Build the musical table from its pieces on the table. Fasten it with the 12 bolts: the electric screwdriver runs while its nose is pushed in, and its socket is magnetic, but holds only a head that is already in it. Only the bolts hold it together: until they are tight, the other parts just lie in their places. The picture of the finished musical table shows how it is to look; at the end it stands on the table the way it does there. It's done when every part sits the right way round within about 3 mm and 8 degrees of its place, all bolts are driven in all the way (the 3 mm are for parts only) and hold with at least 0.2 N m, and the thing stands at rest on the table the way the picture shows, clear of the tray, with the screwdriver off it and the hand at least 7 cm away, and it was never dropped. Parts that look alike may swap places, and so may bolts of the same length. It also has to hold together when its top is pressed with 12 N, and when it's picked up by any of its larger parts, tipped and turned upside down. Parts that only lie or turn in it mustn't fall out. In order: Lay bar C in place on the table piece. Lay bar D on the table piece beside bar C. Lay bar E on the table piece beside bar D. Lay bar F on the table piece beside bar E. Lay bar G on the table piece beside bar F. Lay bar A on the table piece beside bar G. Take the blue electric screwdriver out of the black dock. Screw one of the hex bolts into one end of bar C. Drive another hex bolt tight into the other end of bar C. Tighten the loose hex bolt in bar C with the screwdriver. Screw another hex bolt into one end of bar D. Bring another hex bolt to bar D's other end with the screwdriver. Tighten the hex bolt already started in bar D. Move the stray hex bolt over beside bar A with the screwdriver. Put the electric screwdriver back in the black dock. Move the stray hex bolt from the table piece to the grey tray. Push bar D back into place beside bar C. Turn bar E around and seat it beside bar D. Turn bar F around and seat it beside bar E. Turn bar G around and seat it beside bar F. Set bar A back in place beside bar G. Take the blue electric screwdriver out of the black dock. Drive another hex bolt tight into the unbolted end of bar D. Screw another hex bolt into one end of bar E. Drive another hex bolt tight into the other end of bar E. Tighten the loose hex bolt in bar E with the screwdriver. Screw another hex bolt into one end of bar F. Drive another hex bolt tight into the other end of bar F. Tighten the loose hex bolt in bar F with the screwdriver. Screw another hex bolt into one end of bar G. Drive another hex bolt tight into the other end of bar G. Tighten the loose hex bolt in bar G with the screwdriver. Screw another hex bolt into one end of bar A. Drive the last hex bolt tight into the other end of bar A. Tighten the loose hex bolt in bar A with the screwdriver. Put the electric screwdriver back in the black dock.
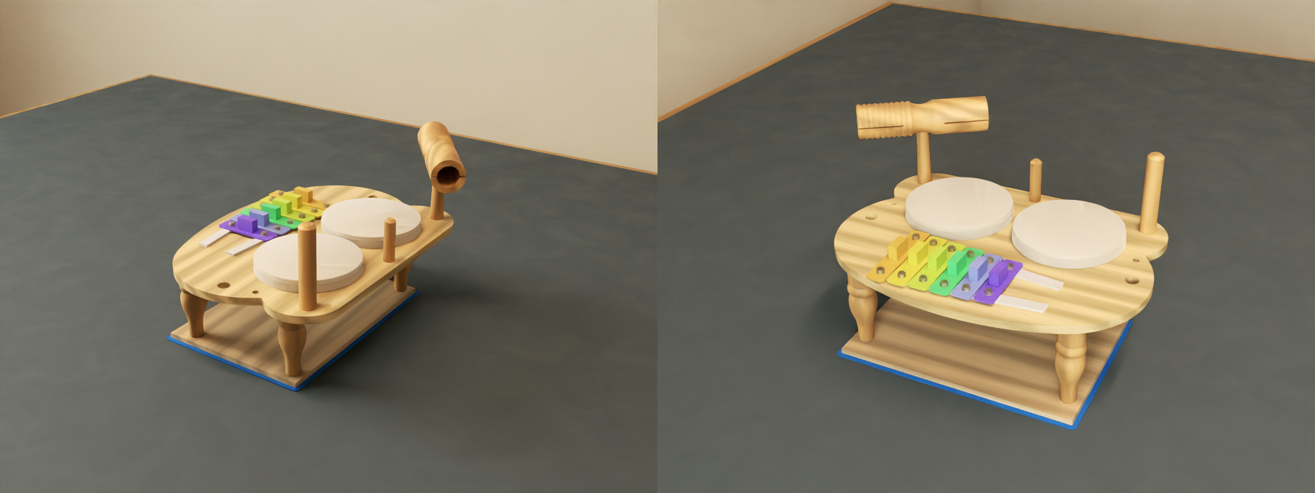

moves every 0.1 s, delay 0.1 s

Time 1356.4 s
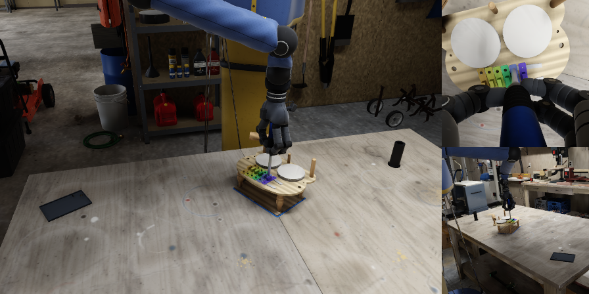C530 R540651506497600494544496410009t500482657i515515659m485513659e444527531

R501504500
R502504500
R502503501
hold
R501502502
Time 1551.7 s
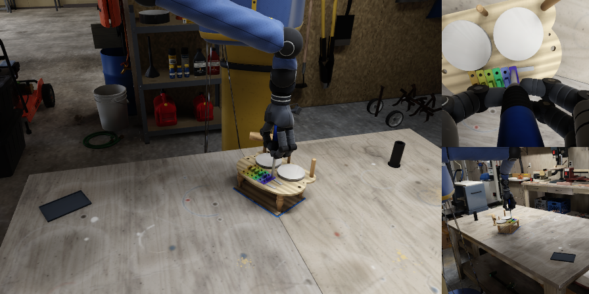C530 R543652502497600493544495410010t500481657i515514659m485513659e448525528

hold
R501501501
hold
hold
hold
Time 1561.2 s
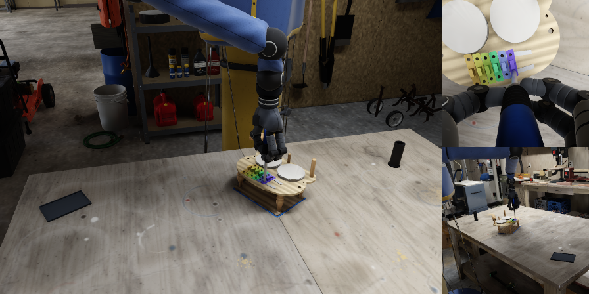C530 R535651496502600498544497410011t500481657i515515659m485513659e439522530

R502503501
R501503501
R501503501
hold
Rm500491496
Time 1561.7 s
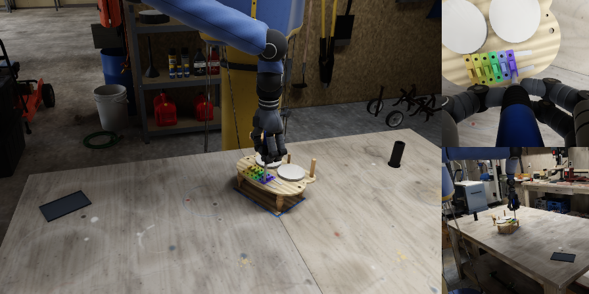C530 R535652496502600497544497410011t500481657i515515659m485513659e440523530

R501502501
R501503501
hold
hold
hold
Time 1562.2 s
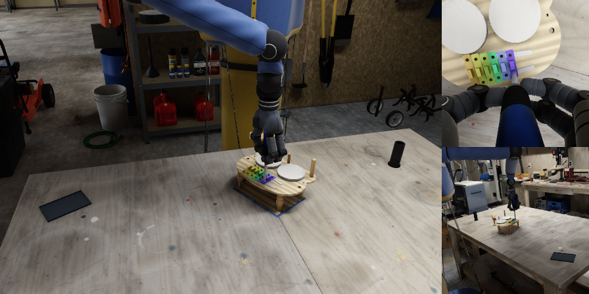C530 R535652496502600498544497410011t500481657i515515659m485513659e440524530

R501503501
hold
hold
R501503501
hold
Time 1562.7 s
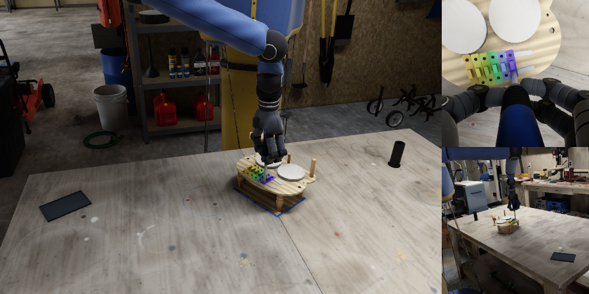C530 R535652496502600498544497410011t500481657i515515659m485513659e440524530

hold
hold
hold
R501502501500500500500
hold
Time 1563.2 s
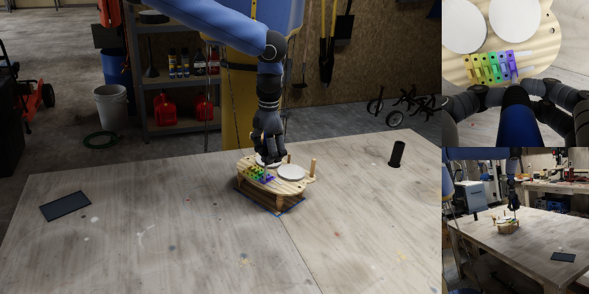C530 R535652496502600498544497410011t500481657i515515659m485513659e440524530

Rm500491497
hold
hold
R500501502
R499500503
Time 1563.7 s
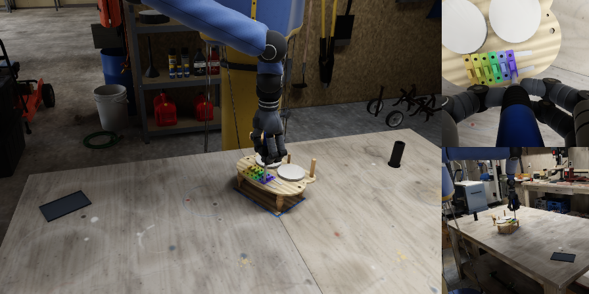C530 R535652496502600498544497410011t500481657i515515659m485513659e440524530

R499499503
hold
R500499502
R500498502
R500497502
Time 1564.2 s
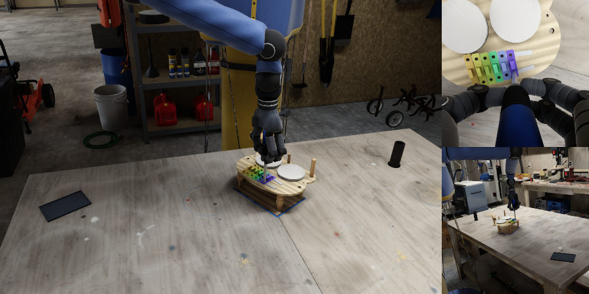C530 R535652496502600497544496410011t500481657i515515659m485513659e439523530

R501496502
R501495502
hold
R500495502
hold
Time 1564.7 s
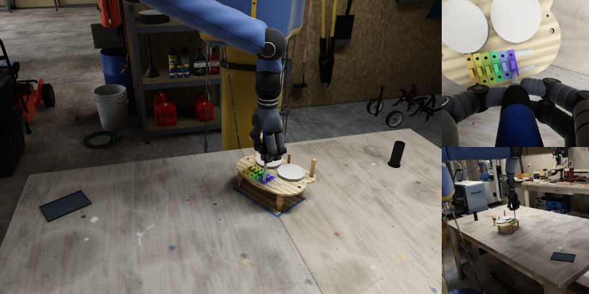C530 R535651496502600497544497410011t500481657i515515659m485513659e438523530

hold
hold
hold
hold
hold
hold
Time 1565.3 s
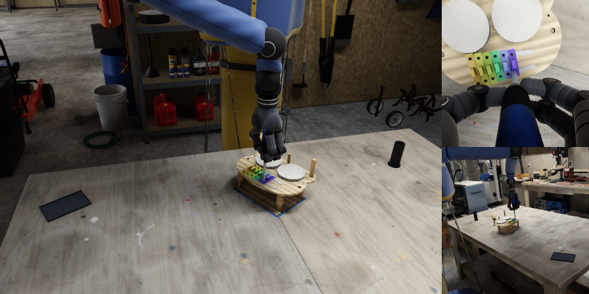C530 R534650496502600498544497410011t500481657i515515659m485513659e438523530

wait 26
Ri500486491
hold
hold
hold
hold
hold
hold
hold
hold
hold
hold
hold
Rm500491497
hold
hold
hold
hold
hold
hold
hold
hold
hold
hold
hold
hold
hold
hold
hold
hold
hold
R502497501
R502490501
R501480501
R500469501
R500461501e495476500
R501456502
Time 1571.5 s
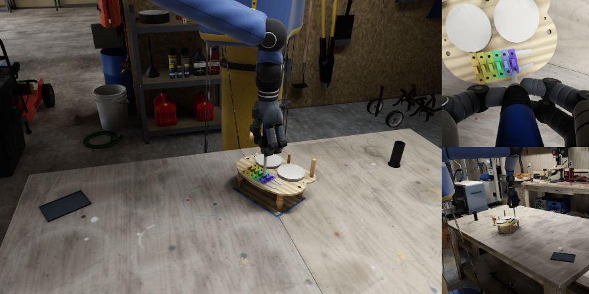C530 R534643497502600497544497410011t500481657i515515659m485513659e437518530

R502454502e497471501
R502455501e501459501
R501461501e503456502
R502471502
R502478500
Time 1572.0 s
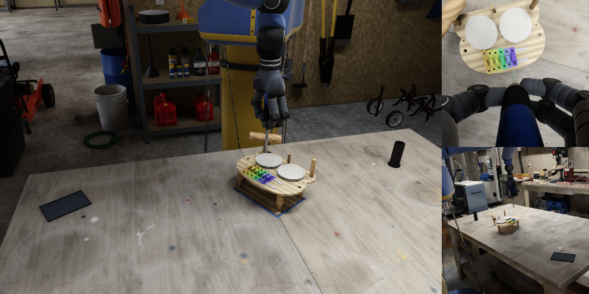C530 R534620497502600497544497410011t500481657i515515659m485513659e436498531

R501487499
hold
hold
R502498501
hold
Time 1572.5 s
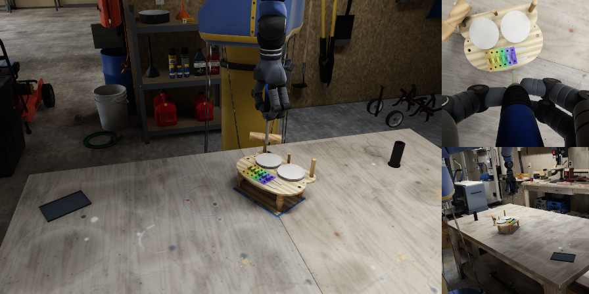C530 R534615497502600498544497410011t500481657i515515659m485513659e436495531

hold
B500500503
B500500509
B500500518
B500500527
